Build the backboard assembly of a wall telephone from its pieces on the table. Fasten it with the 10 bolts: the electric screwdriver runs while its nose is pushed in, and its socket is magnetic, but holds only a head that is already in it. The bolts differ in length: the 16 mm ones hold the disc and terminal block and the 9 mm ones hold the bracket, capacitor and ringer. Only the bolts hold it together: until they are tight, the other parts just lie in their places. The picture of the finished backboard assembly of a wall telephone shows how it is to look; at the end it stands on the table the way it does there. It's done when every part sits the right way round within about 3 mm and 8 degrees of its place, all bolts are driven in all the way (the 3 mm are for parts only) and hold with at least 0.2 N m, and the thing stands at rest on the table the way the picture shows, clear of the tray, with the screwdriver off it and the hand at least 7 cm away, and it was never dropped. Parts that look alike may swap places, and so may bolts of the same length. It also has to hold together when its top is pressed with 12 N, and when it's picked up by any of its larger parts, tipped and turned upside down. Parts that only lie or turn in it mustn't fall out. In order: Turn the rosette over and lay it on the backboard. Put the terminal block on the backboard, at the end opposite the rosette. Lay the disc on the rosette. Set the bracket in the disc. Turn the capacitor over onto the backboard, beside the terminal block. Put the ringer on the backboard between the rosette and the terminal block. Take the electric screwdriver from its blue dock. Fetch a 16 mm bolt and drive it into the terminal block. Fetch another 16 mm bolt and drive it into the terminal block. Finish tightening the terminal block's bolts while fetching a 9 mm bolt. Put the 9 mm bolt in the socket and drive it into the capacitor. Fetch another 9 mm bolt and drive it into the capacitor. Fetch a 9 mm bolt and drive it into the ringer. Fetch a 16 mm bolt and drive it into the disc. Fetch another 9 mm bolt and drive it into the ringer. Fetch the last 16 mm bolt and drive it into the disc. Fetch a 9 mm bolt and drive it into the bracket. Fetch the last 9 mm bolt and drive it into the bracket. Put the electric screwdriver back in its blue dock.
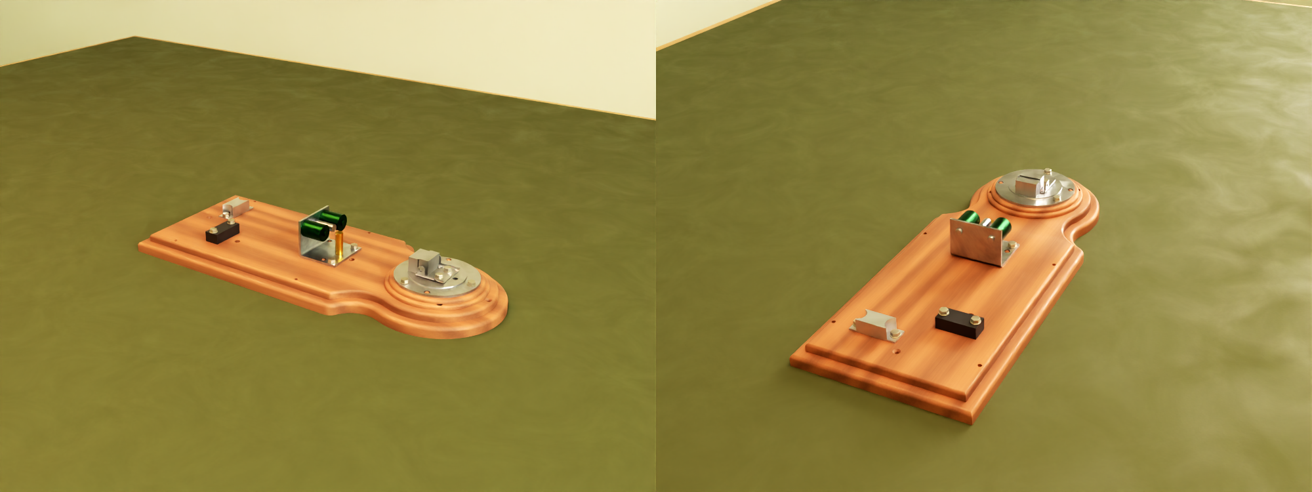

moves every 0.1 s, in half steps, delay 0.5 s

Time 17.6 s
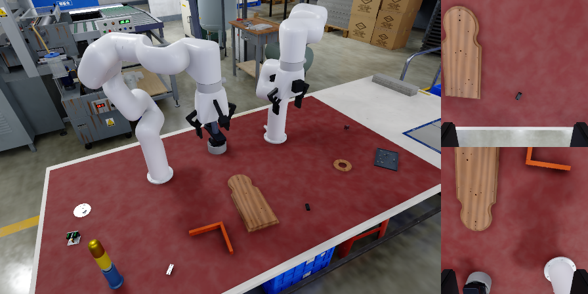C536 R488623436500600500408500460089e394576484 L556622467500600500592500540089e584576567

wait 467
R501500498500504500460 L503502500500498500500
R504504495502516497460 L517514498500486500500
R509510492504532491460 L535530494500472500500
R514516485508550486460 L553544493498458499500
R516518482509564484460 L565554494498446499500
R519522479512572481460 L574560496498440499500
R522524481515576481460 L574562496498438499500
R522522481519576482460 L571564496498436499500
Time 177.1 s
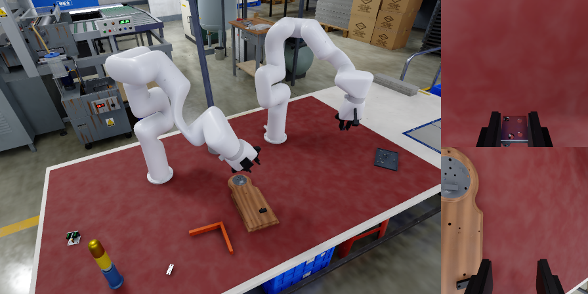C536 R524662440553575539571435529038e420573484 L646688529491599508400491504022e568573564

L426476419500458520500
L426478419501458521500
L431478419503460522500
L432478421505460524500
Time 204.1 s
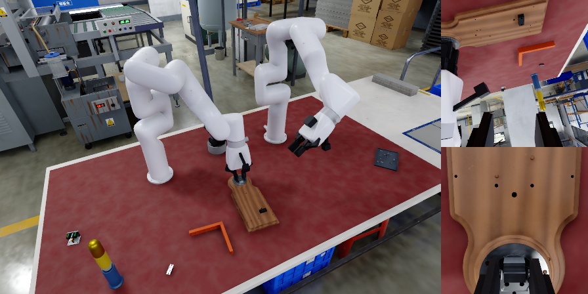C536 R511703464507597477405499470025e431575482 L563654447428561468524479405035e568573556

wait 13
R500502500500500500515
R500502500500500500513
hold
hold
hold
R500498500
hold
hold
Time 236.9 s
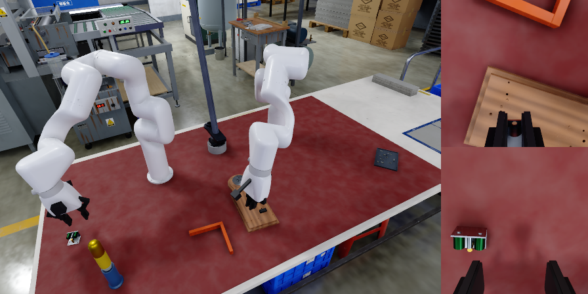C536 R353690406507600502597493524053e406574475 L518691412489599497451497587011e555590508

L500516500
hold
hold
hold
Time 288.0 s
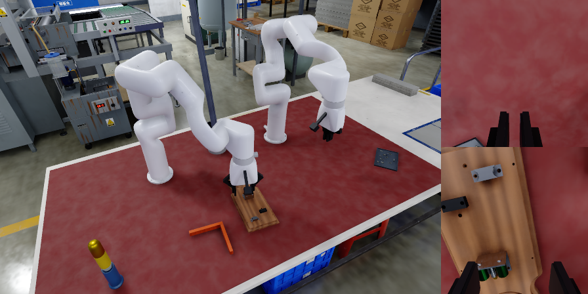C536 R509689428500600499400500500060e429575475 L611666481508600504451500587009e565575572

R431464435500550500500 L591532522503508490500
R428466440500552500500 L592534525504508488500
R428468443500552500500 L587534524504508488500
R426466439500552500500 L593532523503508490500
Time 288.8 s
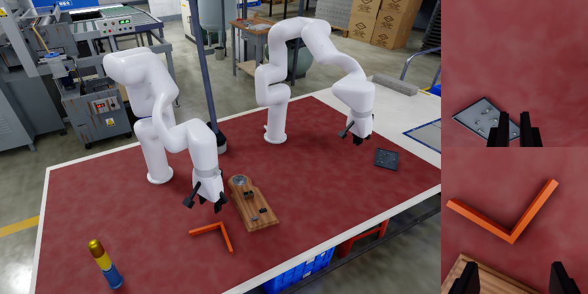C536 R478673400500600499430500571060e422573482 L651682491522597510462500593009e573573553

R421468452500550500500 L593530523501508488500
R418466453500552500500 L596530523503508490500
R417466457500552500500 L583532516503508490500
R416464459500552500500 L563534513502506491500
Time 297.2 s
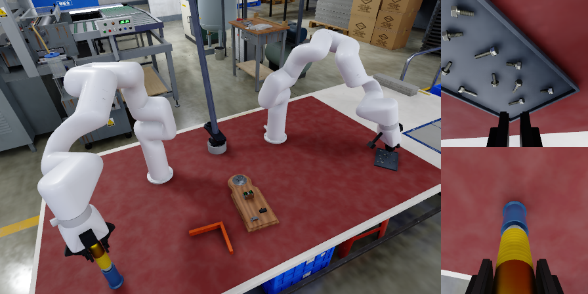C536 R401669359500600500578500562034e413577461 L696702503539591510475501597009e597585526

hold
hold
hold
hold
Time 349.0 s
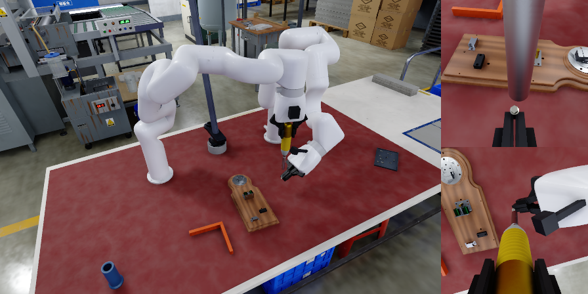C536 R554638450500600500600500507034e449584467 L557692451422552466459500591001e579577532

hold
hold
hold
R500498500
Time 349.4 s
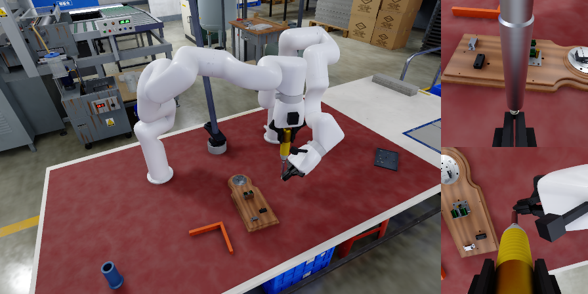C536 R554643449500600500600500507034e448583467 L557692451422552466459500591001e579577532

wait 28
R498498499
R497498498501500498500
hold
hold
R500502503
R500506500
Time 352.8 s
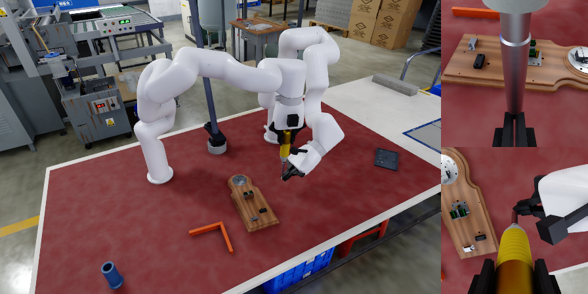C536 R553644449500600500600500507034e448583467 L557692451422552466459500591001e579577532

hold
R498500499500504500500 L500498500
R500500500500516500500
R500500500500528500500
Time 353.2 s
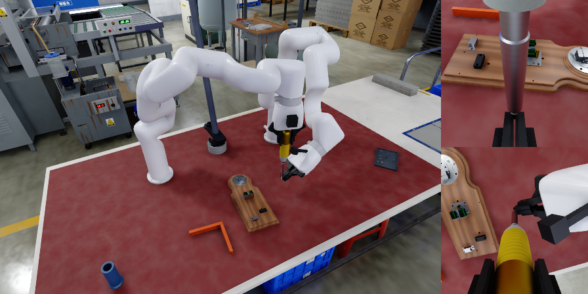C536 R553644449501600500600499507034e448583467 L557692451422552466459500591001e579577532

R500500500500532500500
R500500500500532500500
R500500500500532500500
R500500500500528500500
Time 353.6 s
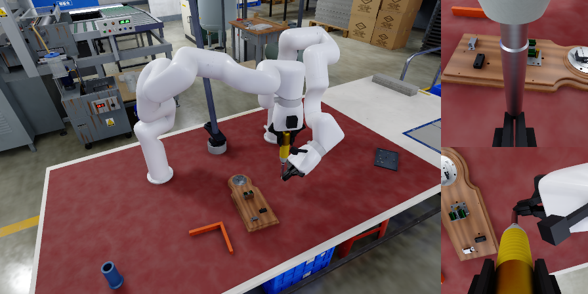C536 R553645449501600501600499501034e448583468 L557692451422553466459500591001e579577532

hold
R500500500498504499500
hold
hold
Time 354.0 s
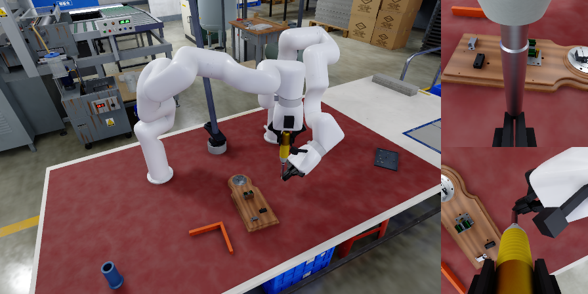C536 R553645449501600501597500477034e448583468 L557692451422553466459500591001e579577532

Re505498514
hold
hold
R500496500
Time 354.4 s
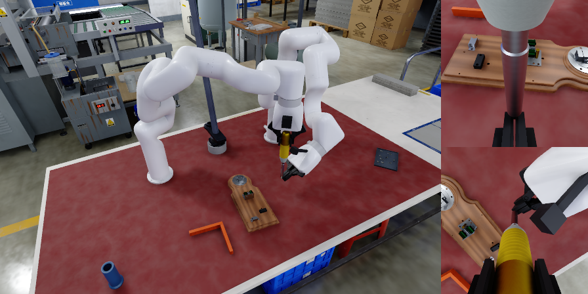C536 R553645449501600500596499471034e447583469 L557692451422553465459500591001e579577532

hold
hold
hold
hold
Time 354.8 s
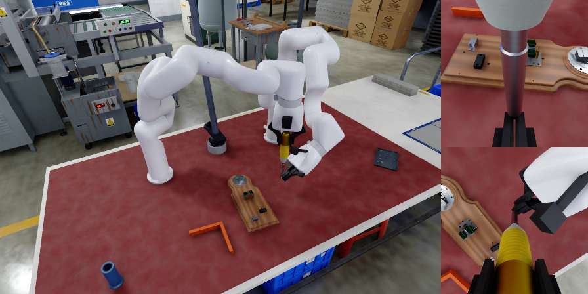C536 R553645449501600500596499471034e448582470 L557692451422553465459500591001e579577532

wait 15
L500502500500500500514
L500502500500500500504
L508502503
L524500511
L544498518
L556498522
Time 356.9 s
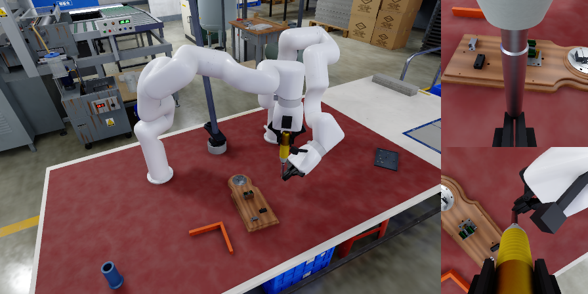C536 R553645449501600500596499471034e448582470 L557692451422552465459500591001e579577532

L556500522
L545500520
L526500512
L512500504
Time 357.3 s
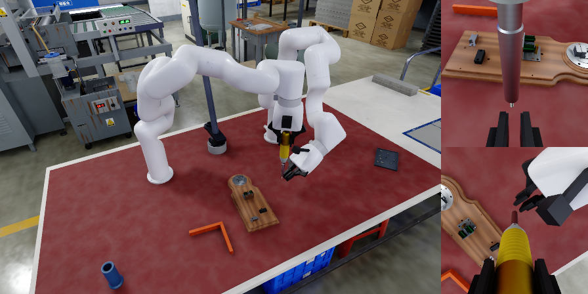C536 R553645449501600500596499471034e448582470 L562692453422552465459500591010e580577533

L504500501
hold
hold
R500498500
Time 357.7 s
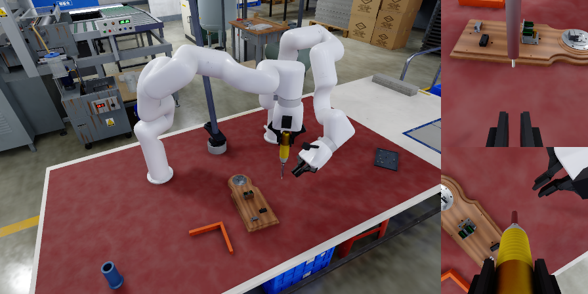C536 R553645449501600500596499471034e448582470 L571692457422552465459500591010e582577534

hold
hold
hold
hold
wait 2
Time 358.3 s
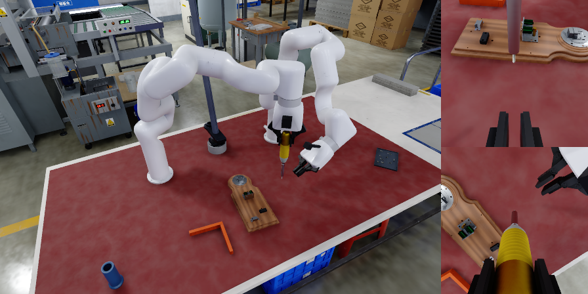C536 R553645449501600500596499471034e448582470 L572692457422552465459500591010e582577534

hold
hold
hold
hold
hold
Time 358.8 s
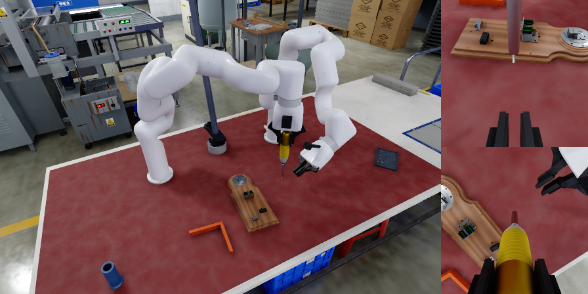C536 R553645449501600500596499471034e448582470 L572692457422552465459500591010e582577534

hold
hold
hold
hold
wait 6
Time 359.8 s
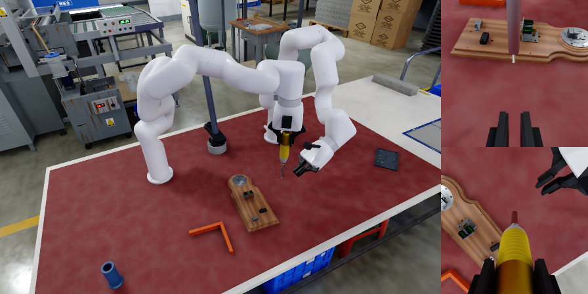C536 R553645449501600500596499471034e448582470 L572692457422552465459500591010e582577534

hold
hold
hold
hold
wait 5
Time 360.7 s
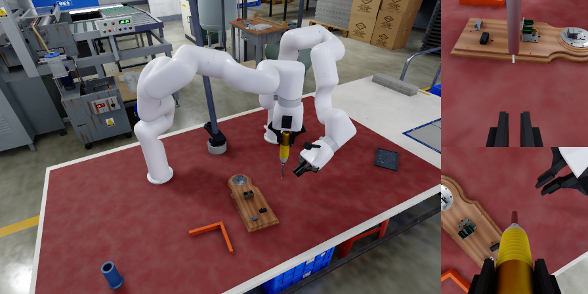C536 R553645449501600500596499471034e448582470 L572692457422552465459500591010e582577534

hold
hold
hold
hold
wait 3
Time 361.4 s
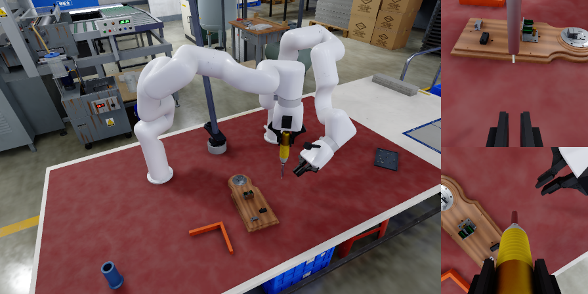C536 R553645449501600500596499471034e448582470 L572692457422552465459500591010e582577534

hold
hold
hold
hold
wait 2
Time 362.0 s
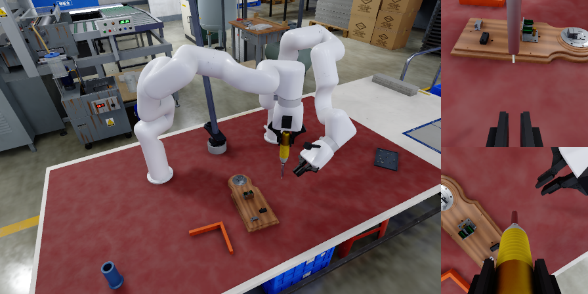C536 R553645449501600500596499471034e448582470 L572692457422552465459500591010e582577534

hold
hold
hold
hold
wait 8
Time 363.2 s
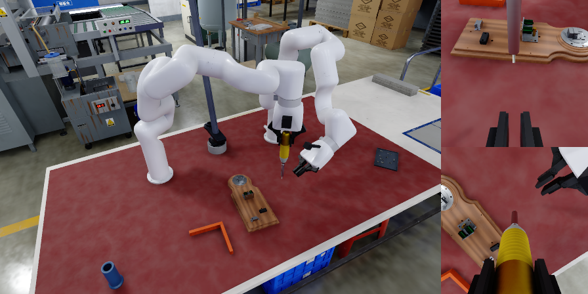C536 R553645449501600500596499471034e448582470 L572692457422552465459500591010e582577534

hold
hold
hold
hold
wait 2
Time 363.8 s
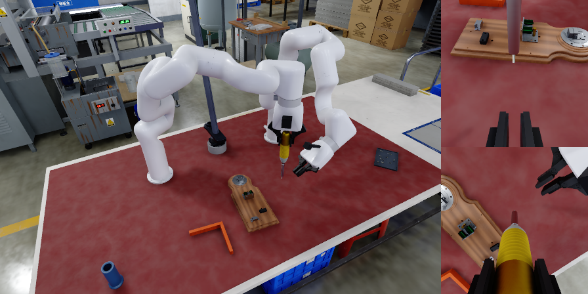C536 R553645449501600500596499471034e448582470 L572692457422552465459500591010e582577534

hold
hold
hold
hold
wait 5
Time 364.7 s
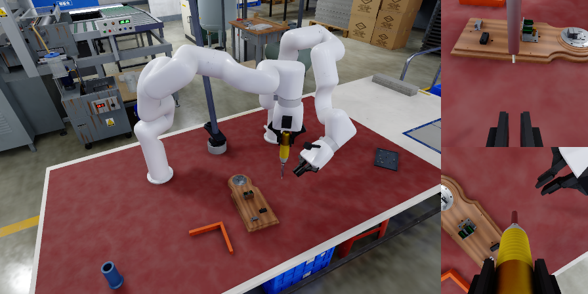C536 R553645449501600500596499471034e448582470 L572692457422552465459500591010e582577534

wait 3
R495498494 L506500502504496501500
R481500478 L518500506516486502500
R464502458 L534500511532476504500
R446508439 L552502514547464508500
R438510430500500503500 L565504517557454511500
R435510423 L571504522564446511500
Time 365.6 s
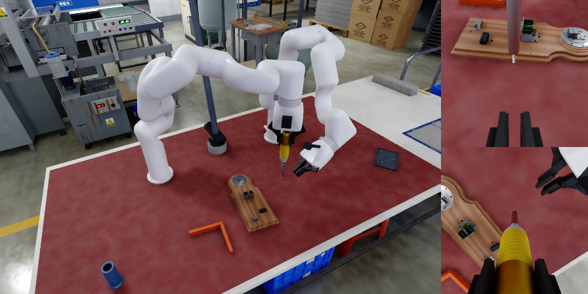C536 R553645449501600500596499471034e447582471 L572692457422552465459499591010e582577534

R439510426 L569502525564444511500
R444512435 L569504528560444510500
R455518450 L571508529557440511500
R473530469 L574508529557436511500
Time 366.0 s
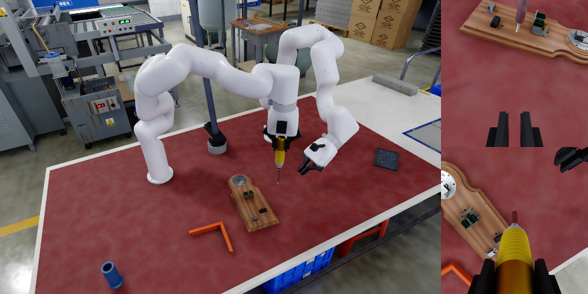C536 R544647439501600500596499471034e441579471 L581693460427559464441474576010e581576537

R490536490499500502500 L574506529554436511500
R497538500 L577504528553434510500
R497528500 L578504527550434510500
R498514499 L577504528547432511500
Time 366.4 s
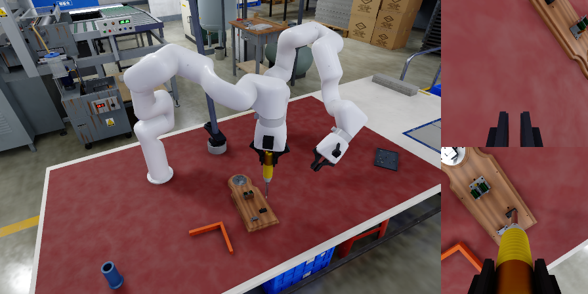C536 R531650424500600500596500471034e436577471 L596694466437569465423442526010e581576539

L578504529546428510500
L572506525544428508500
L573506523541426509500
L567504524537426508500
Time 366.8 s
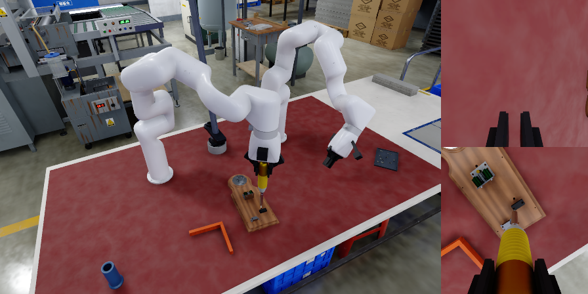C536 R529658421499600500596500471034e436578471 L613695472448578466431438463010e582576540

L569502525535424507500
L572502525534422505500
L573502523531422506500
L576498523528418506500
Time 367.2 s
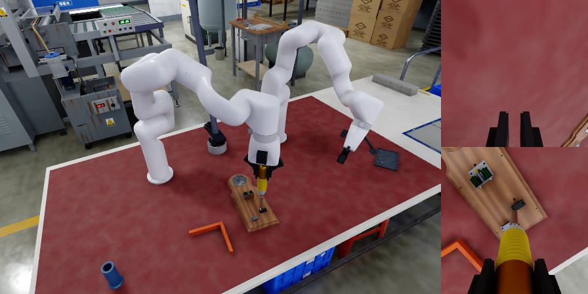C536 R529659421500600499596500470034e436578471 L630696478459586469470455416010e585576540

L575498524524420505500
L572502527522420504500
L569504528520418503500
L570504523516418502500
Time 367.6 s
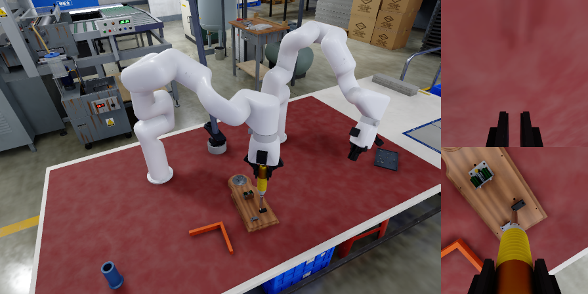C536 R529659421500600499596500471034e436578471 L645696484472592472526479406010e587577539

L571504522514414501500
L572504525512416501500
L571502522507416500500
L575502524504414498500
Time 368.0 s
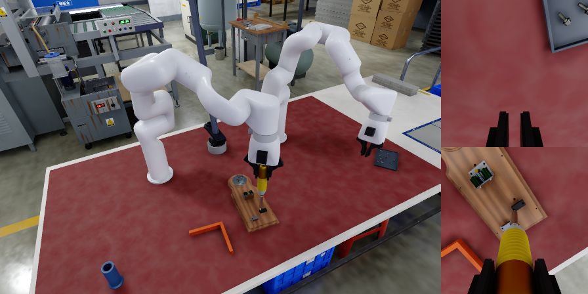C536 R529659421500600499596500471034e436578471 L661697489484596475577496436010e590579537

L571502522502414497500
L573502523500414497500
L570504523497422498500
L559510522497434498500
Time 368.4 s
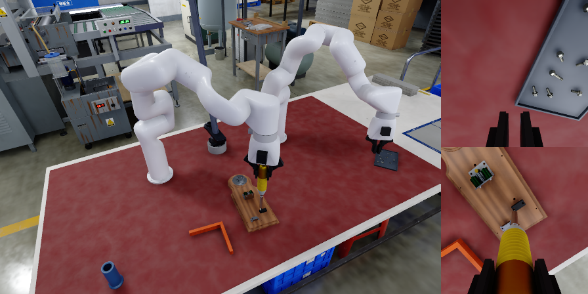C536 R529659421500600499596500471034e436578471 L677697494498598479600501494010e594581533

L539520515500452497500
L521524509500474497500
L506524502
L503512502501498498500
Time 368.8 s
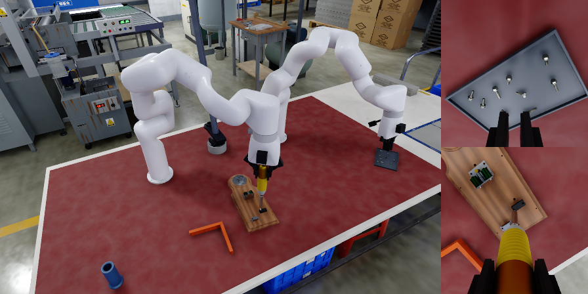C536 R529659421500600499596500471034e436578471 L693698500512598482583500556010e599586527

hold
hold
hold
hold
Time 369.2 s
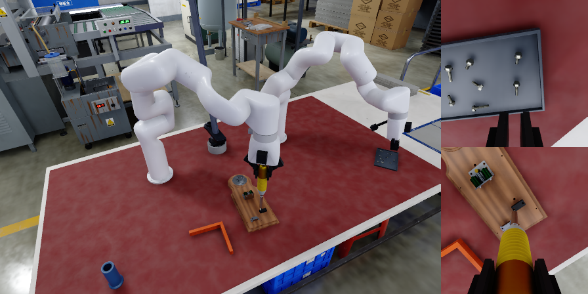C536 R529659421500600499596500471034e436578471 L700702502517597486563500578010e602589523

hold
hold
hold
hold
